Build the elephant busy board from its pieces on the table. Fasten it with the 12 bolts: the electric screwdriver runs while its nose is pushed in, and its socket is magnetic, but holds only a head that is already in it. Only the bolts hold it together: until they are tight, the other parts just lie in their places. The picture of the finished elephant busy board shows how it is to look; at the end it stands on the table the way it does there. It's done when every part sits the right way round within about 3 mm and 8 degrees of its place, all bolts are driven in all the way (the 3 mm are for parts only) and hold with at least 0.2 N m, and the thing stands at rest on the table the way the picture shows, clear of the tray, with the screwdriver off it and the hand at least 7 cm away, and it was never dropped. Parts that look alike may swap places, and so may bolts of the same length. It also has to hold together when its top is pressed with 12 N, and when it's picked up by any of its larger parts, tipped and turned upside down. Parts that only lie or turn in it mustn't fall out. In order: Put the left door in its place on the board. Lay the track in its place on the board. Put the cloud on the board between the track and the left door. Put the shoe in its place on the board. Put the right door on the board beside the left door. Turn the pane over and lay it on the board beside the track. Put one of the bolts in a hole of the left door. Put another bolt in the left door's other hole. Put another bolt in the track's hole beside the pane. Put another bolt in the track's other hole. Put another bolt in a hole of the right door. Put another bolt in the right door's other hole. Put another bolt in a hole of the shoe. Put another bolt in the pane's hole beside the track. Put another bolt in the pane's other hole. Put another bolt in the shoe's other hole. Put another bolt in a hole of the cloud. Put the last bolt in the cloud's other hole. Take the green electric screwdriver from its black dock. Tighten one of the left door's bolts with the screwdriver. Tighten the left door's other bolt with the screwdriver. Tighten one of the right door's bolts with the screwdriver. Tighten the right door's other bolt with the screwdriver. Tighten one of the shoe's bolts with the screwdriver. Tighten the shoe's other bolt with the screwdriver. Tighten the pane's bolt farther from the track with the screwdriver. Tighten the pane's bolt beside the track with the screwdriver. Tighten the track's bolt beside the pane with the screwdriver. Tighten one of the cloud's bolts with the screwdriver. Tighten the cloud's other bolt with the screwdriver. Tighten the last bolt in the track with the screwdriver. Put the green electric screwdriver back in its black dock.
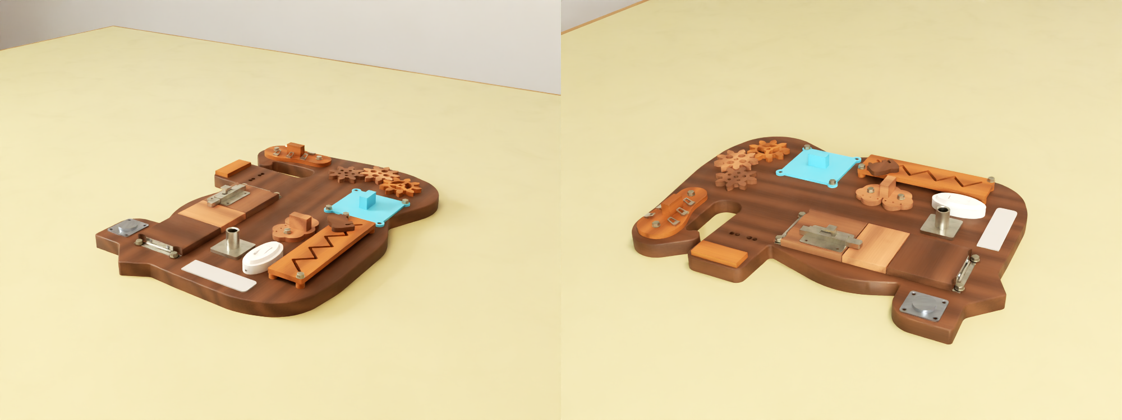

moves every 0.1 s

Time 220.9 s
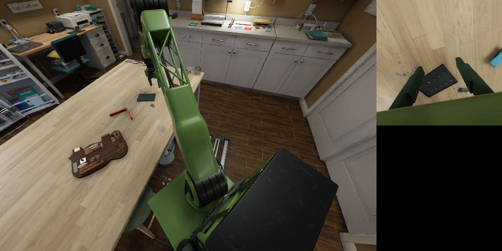C552 R430665489500600499592499461075e463527408

hold
hold
hold
hold
B502498494
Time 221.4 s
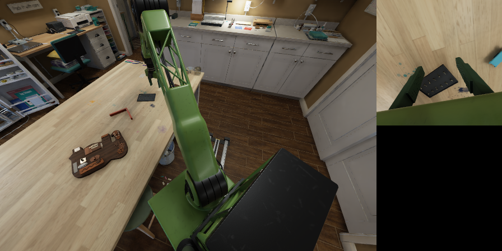C552 R430665489500600499592499461075e463527408

B506491479
B510482461
R502501501500500500500 B514476449
B516477449
